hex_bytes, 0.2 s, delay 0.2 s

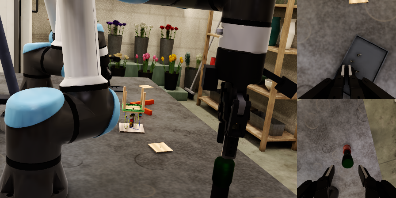R 152 205 554, 0 100 0, -7 0 -100, 59. L -174 408 1769, 25 95 18, 58 0 -81, 6. Camera 439, 3 26 97, 100 -10 0

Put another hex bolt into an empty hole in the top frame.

8008008008008008005088188147877EC7E6817F09
